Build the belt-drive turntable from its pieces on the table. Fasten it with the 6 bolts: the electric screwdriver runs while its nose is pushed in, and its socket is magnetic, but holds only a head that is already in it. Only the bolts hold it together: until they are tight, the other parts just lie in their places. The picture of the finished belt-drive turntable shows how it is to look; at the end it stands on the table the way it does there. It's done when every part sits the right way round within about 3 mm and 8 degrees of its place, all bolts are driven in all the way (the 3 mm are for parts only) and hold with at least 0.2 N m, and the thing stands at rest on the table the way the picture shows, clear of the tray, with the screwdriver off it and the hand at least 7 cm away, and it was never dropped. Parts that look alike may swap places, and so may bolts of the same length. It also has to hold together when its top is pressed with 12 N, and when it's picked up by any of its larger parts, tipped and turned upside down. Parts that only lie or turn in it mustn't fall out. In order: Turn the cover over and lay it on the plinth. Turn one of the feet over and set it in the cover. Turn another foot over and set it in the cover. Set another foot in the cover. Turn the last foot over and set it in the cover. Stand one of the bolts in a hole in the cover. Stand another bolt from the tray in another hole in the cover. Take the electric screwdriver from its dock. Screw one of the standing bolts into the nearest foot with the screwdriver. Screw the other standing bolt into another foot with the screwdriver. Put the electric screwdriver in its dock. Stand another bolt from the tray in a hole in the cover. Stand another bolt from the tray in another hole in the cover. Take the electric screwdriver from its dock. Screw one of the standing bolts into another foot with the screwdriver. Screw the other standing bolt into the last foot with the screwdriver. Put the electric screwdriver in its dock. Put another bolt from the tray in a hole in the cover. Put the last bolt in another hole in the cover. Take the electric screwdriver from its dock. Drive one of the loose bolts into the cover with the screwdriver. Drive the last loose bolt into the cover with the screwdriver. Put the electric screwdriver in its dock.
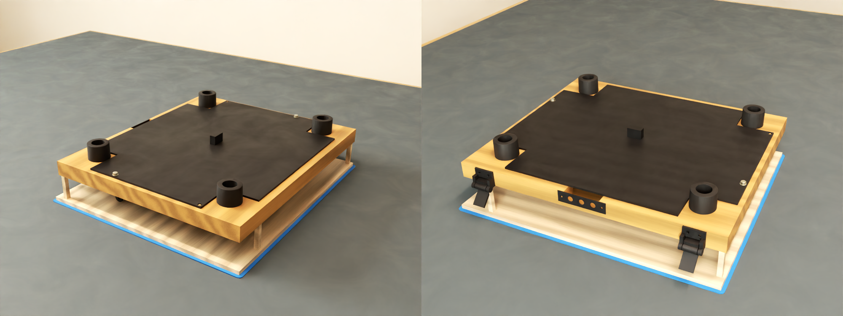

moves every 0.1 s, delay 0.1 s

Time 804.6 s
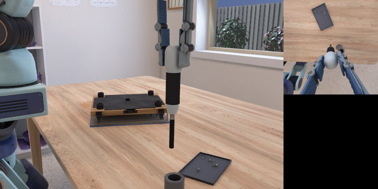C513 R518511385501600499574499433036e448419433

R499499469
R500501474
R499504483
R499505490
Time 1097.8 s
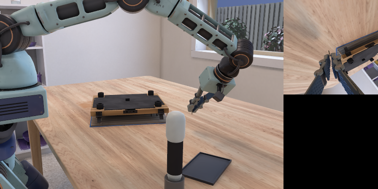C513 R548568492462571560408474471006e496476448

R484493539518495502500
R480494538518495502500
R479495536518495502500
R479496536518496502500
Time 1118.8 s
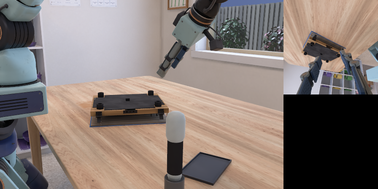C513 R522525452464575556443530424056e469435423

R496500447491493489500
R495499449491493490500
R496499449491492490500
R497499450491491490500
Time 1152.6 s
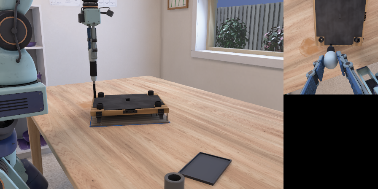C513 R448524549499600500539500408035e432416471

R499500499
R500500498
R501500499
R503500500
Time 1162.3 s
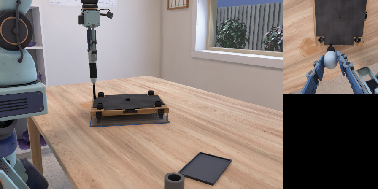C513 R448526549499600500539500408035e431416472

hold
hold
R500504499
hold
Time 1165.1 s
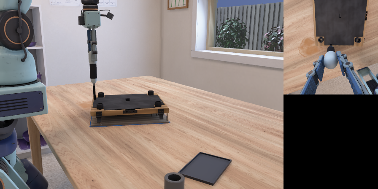C513 R448526549499600500539500408035e427416474

hold
hold
hold
hold
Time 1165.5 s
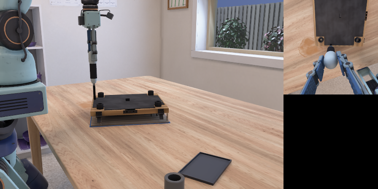C513 R448526549499600500539500408035e427416474

hold
hold
hold
hold
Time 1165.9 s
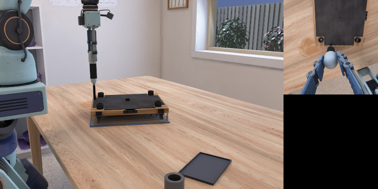C513 R448526549499600500539500408035e427416474

hold
hold
hold
hold
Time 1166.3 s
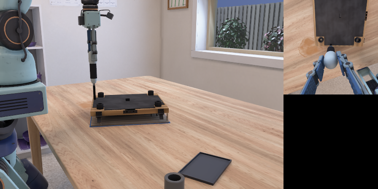C513 R448526549499600500539500408035e427416474

hold
hold
hold
hold
hold
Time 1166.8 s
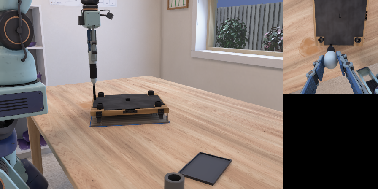C513 R448526549499600500539500408035e427416474

hold
hold
hold
hold
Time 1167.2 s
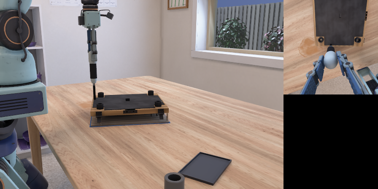C513 R448526549499600500539500408035e427416474

hold
hold
hold
hold
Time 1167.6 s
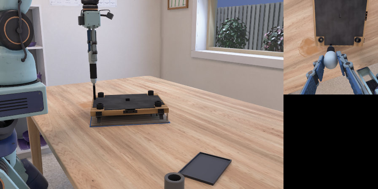C513 R448526549499600500539500408035e427416474

hold
hold
R500502500
R501494500
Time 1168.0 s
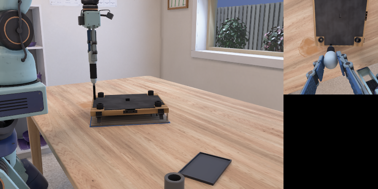C513 R448526549499600500539500408035e427416474

R504488499
R511485497
R519484495
R530487495
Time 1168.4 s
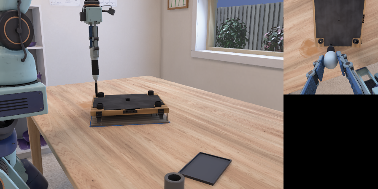C513 R451521548500600500539500408035e427415472

R539490494
R547491492
R551494491
R553497490
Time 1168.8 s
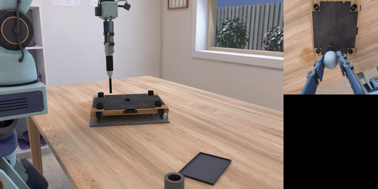C513 R469517545499600499539500408035e431416471

R555499491
R555499492
R554500494
R552501493
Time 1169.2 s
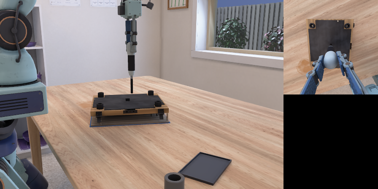C513 R493517542499600499539500408035e441420474

R549502492
R544502491
R538501493
R531502495
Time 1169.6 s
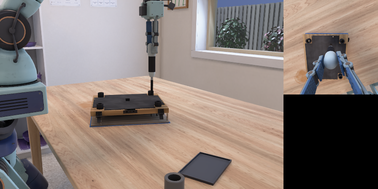C513 R514518538499600499539500408035e452427477

R525503497
R518504498501500500500
R510504499
R504502499
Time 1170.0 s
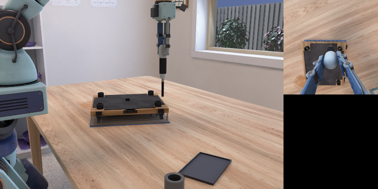C513 R524520537499600500539500408035e459432478

hold
hold
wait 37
R498499499
R496500499
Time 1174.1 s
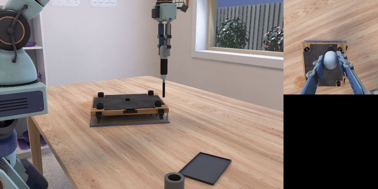C513 R524520537499600500539500408035e460433478

R496501499
R496502500
R497503500499500501500
R497502499
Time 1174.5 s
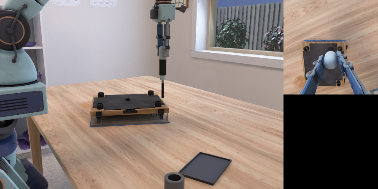C513 R523521536499600500539500408035e459432478

R499502499
R499501500
R500502501
R500502501
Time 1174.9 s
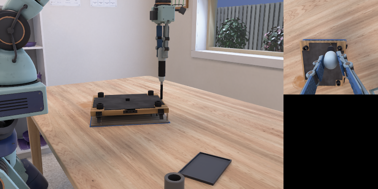C513 R522523536499600499539500408035e459432478

hold
R499500500
hold
R500499500
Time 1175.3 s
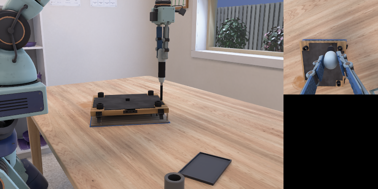C513 R522524537499600499539500408035e460433479

hold
hold
hold
hold
